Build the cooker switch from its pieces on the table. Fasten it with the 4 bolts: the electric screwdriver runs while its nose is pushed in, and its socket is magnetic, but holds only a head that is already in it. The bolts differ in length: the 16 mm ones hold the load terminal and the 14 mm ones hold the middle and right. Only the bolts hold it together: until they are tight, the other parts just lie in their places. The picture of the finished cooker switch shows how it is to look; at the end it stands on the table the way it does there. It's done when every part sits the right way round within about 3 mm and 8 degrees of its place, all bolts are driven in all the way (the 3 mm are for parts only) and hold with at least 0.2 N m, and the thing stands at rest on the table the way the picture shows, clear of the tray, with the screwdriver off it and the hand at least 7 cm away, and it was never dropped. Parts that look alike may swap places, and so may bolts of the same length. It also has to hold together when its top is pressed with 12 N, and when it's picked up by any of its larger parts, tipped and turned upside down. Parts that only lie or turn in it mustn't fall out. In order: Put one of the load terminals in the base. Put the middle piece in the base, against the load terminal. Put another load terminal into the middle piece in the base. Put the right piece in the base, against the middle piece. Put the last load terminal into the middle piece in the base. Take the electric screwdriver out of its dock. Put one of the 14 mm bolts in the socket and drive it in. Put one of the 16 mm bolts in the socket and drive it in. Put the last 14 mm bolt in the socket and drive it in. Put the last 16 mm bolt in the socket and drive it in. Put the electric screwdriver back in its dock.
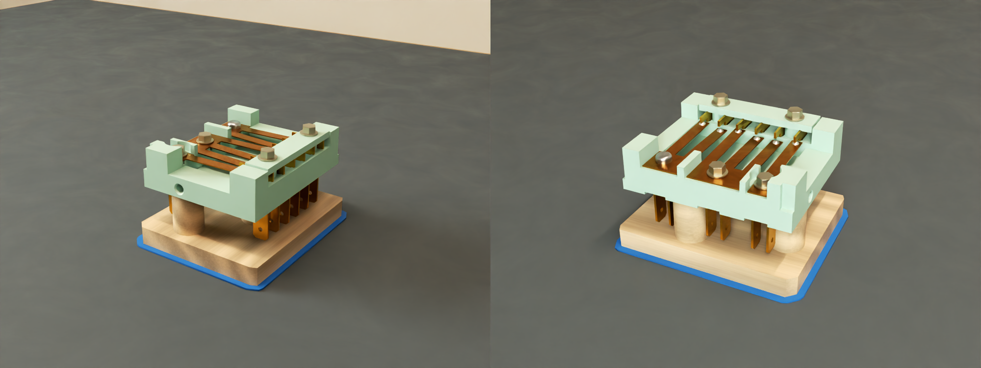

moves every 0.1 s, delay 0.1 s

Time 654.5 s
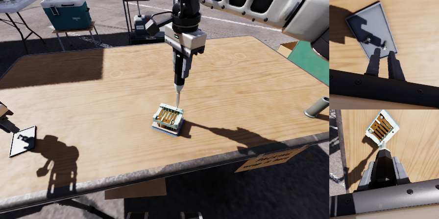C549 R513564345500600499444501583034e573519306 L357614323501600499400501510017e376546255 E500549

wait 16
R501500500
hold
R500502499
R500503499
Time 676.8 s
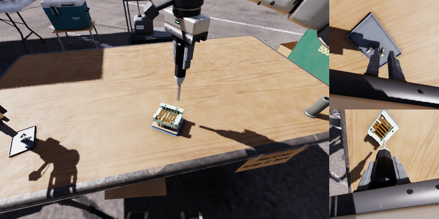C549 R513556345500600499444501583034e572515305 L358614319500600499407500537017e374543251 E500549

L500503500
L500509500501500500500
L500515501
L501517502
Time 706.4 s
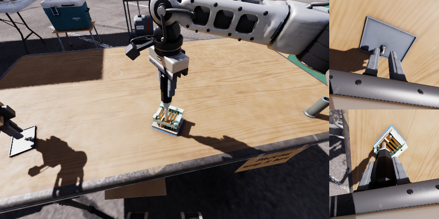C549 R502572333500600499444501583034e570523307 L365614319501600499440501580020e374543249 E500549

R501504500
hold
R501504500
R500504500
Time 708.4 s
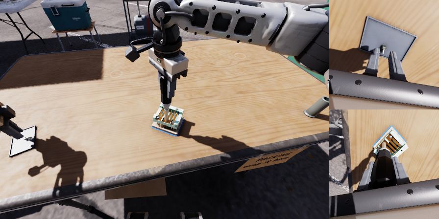C549 R502573333500600499444501583034e569523307 L365614319500600499440501580020e374543249 E500549

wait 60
L500502500
L500507499500499500500
L500513499500498500500
L500517500
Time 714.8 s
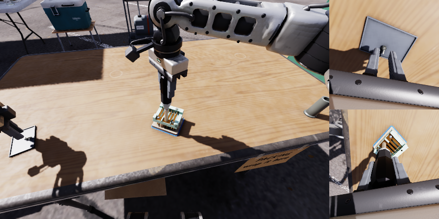C549 R502573333500600499444501583034e569523307 L365615319500600499439501580020e374543249 E500549

L500517501500499501500
L499512500
L500507500
hold
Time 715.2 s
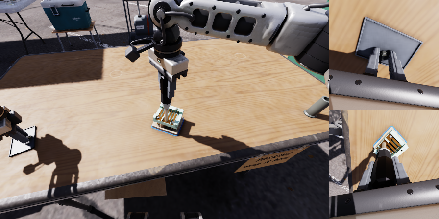C549 R502573333500600499444501583034e569523307 L365622319500600499438500578020e375546250 E500549

hold
L500500500500500500497
hold
L500500500500500500497
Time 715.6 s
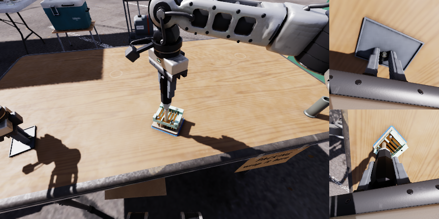C549 R502573333500600499444501583034e569523307 L365622319500600500438500578017e375546251 E500549

hold
L500500501500500500497
hold
L500500500500500499497
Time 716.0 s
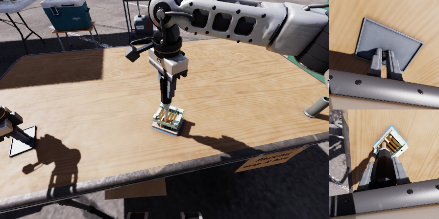C549 R502573333500600499444501583034e569523307 L365622319500600500438500578011e375546251 E500549

hold
hold
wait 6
R500503500 L499500501
R500501500 L498499500
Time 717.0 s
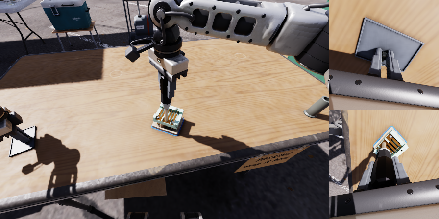C549 R502573333500600499444501583034e569523307 L365622319500600500438501578011e375546251 E500549

R500498500 L496498499
R500494499 L493499498
R500488499 L493500498
R500477499 L495500499
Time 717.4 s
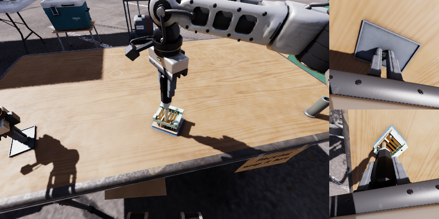C549 R502572332500600499444501583034e569523307 L364622318500600499438501578011e375545250 E500549

R500472500 L497501500
R500470500 L499501500
R501473500 L500500500500500501509
R500481500
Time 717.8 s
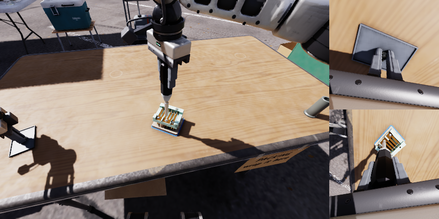C549 R503561332500600499444501583034e569518306 L362622318501600500438501578011e375546250 E500549

R499489500
hold
L500497500
L500492500
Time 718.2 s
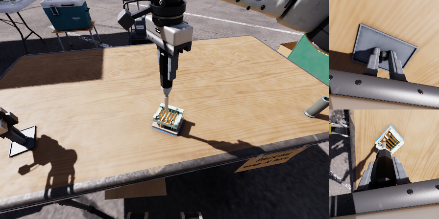C549 R502556332500600499444501583034e568515306 L362622318500600499438500578020e375546250 E500549

L501488501500500500497
L505484503
L507485504500500500497
L506489505
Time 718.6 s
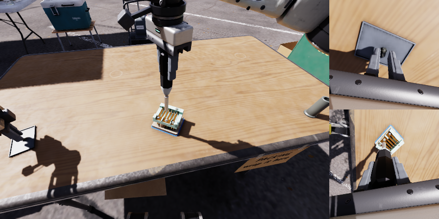C549 R502556332500600499444501583034e568515306 L363617318500600500438500578017e374544250 E500549

L505494504
hold
hold
hold
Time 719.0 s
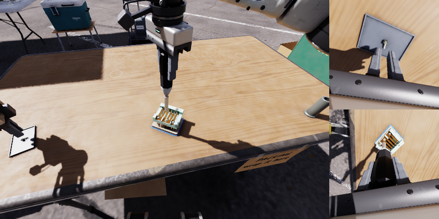C549 R502556332500600499444501583034e568515306 L365614320500600500438500578014e374543250 E500549

hold
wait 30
L500502500
L500507500500499499500
L500512501
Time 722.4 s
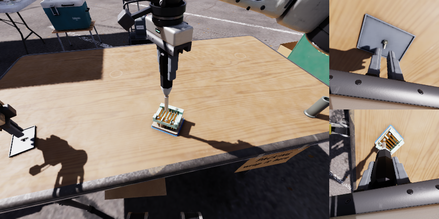C549 R502556332500600499444501583034e568515306 L365615320500600500438500578014e374544250 E500549

L500515501500499500500
L501516501500499500500
L500512500500499500500
L500507500
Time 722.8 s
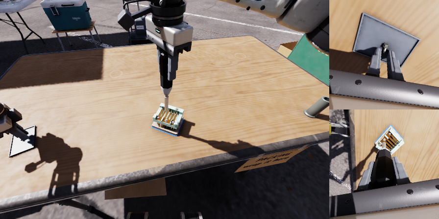C549 R502556332500600499444501583034e568515306 L365621320501600499436501577014e375546252 E500549

L500503500
hold
L500500500500500500486
hold
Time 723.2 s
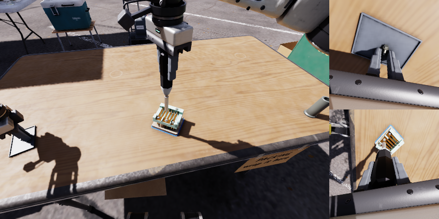C549 R502556332500600499444501583034e568515306 L365622320500600499436501577014e375547252 E500549

hold
hold
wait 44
R497497499 L500498500
R494495497 L499495500
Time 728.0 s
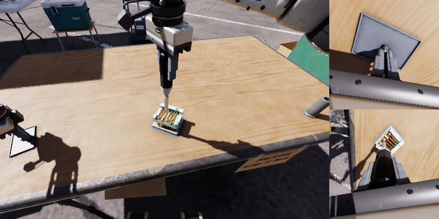C549 R502556332500600499444501583034e568515306 L365622320501600499436501577004e376547252 E500549

R487490493 L500489500
R479486488 L502482499500499500500
R472483485e478486499 L509479499499495497500
R467484483501500501500e474480497 L518480499498490494500
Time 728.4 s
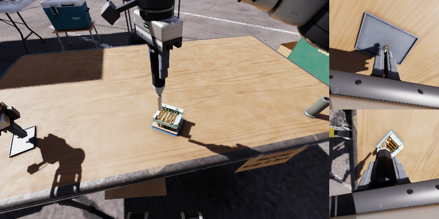C549 R495552329500600499444501583034e563513306 L366616320501600499435501576004e375545251 E500549

R469487485 L530485501496484490500
R476492488 L540490501494479487500
R485497493 L549493501492476485500
R493501497 L554493499490474485500
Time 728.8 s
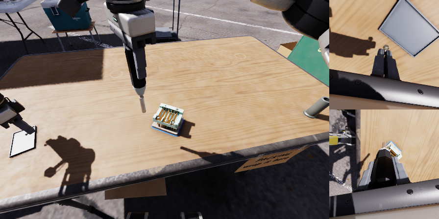C549 R484548323500600500444500583034e553508305 L380611321517598495419517556004e375545252 E500549

R498501500 L555494499487473485500
R499500500 L556497500486474485500
L555497501484475486500
L553496502483475486500
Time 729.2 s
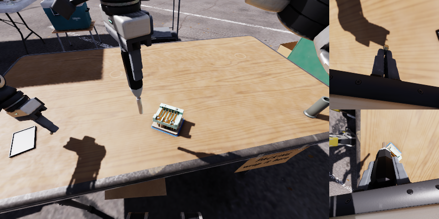C549 R482549322500600500444500583034e551508305 L404609320541590488411543517004e377549255 E500549

L552494503481476486500e508511511
L551493502480477487500
L550493501479478488500
L550494499477480488500
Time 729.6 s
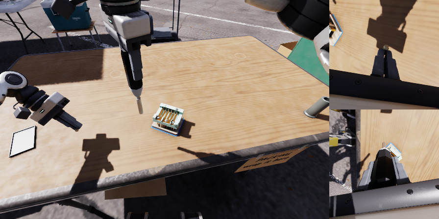C549 R482549322500600500444500583034e551508305 L426606321563576483423557472004e380554260 E500549

L551494499476481488500
L552494500475482488500
L552493501473484489500
L551493502472485489500
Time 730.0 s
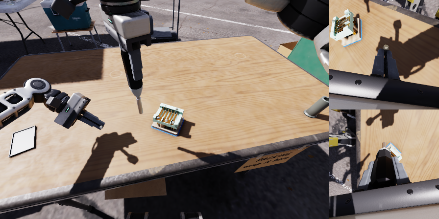C549 R482549322500600500444500583034e551508305 L449603321580556478446551433004e385561264 E500549

L550493503472487489500
L547494503471488490500e520515512
L544495502472490491500
L541495501476493492500
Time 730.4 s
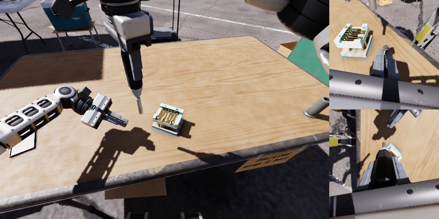C549 R482549322500600500444500583034e551508305 L470601322591532475467523408004e394569269 E500549

L532496500481495493500
L521496500488497496500
L510498500494499498500
L504499499498500499500
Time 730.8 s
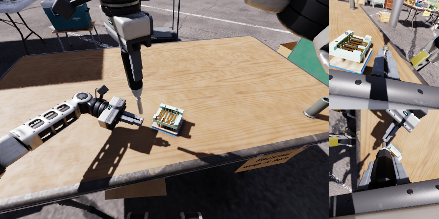C549 R482549322500600500444500583034e551508305 L482599323595518474474502404004e401574272 E500549

hold
hold
L499500500
hold
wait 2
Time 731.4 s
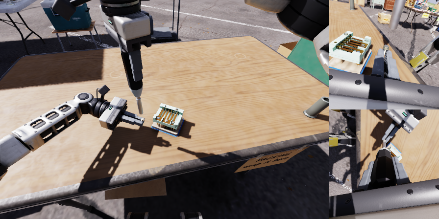C549 R482549322500600500444500583034e551508305 L482599322595517474474501404004e401575272 E500549

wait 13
R500501500
R500504500
R500509500
R500515501
R501516501
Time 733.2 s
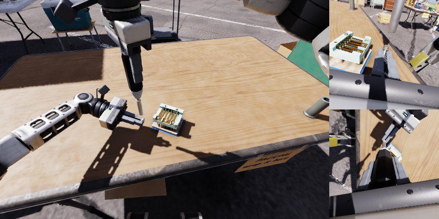C549 R482551323500600500444500583034e552509306 L482599322595517474474501404004e401575272 E500549

R501511500
R500506500 L500499500
hold
hold
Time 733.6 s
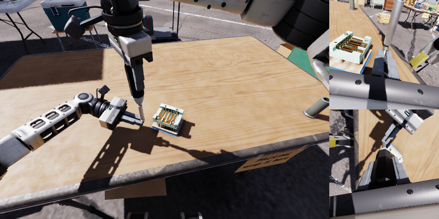C549 R482557323500600500444500583034e552512306 L482599323595517474474501404004e401575272 E500549

hold
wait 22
R500500500
hold
R500501500
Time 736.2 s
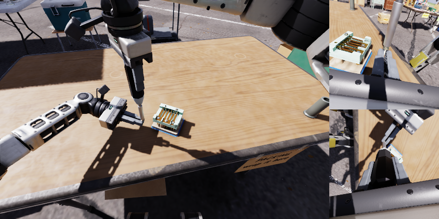C549 R482557323500600500444500583034e552512306 L482599323595517474474501404004e401575272 E500549

R500502500
R500502500
R500503500
R500504500
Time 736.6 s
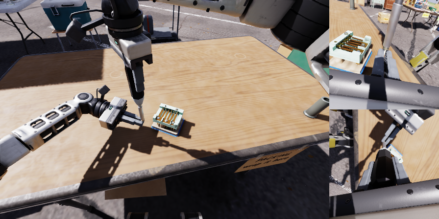C549 R482558323500600500444500583034e552512306 L482599323595518474474501404004e401575272 E500549

R500504500
R500504500
R500504500
R500504500
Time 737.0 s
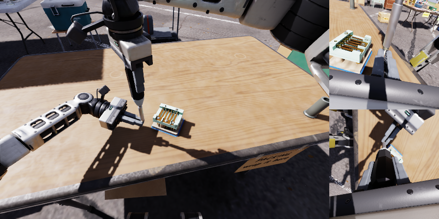C549 R482559323499600500444500583034e552513307 L482600322595518474474501404004e401575272 E500549

hold
R500501499
R500500499
R500498500
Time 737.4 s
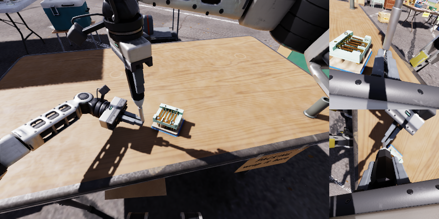C549 R482559323500600500444500583034e552513307 L482599322595518474473501404004e401575272 E500549

R500498500
hold
hold
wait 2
Re499506501
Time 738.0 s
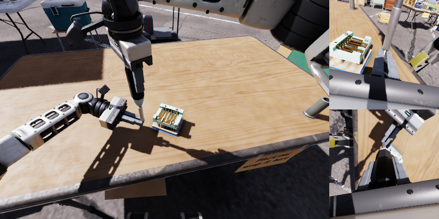C549 R482559323500600500444500583034e552513307 L482599323595518474474501404004e401575272 E500549

hold
hold
hold
hold
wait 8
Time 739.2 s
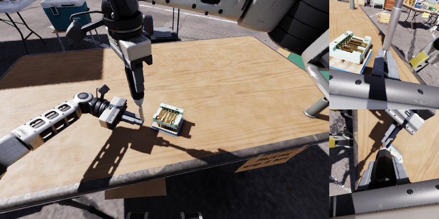C549 R482558323500600500444500583034e552514307 L482599323595518474474501404004e401575272 E500549

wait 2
L500500500500500500515
L500500500500500500513
hold
L499500499
